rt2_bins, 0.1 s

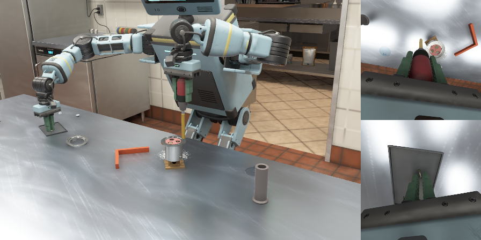R 539 -483 15, 0 0 -100, 100 2 0, 9. L 522 285 284, 0 -1 -100, 1 -100 1, 36. Base. Camera 1439 1007 630, -73 -59 -34, -62 79 -3

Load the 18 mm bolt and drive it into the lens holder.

0 128 128 129 128 128 128 215 128 128 128 128 128 128 196 128 128 128
